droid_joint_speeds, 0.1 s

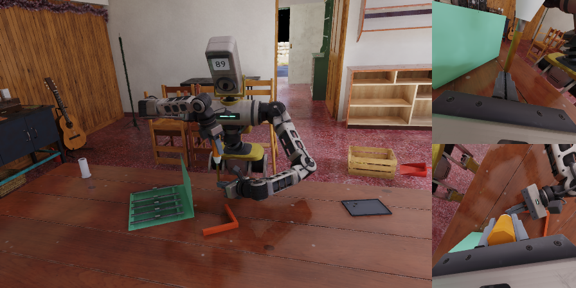R joints 108 18 -86 92 -59 91 121, 375 17 989, -18 18 -97, 69 72 1, 33. L joints 45 29 -50 81 -54 86 -84, 386 23 838, -50 -83 -24, -85 52 0, 2. Torso joints 299. Base. Camera 1347 304 1417, -89 -27 -37, -26 96 -6

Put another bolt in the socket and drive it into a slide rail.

[-0.01, 0.01, 0.00, 0.01, -0.01, -0.01, 0.00, 0.79, 0.00, 0.00, 0.00, 0.00, 0.00, 0.00, 0.00, 1.00, 0.000, 0.000, 0.000, 0.00]
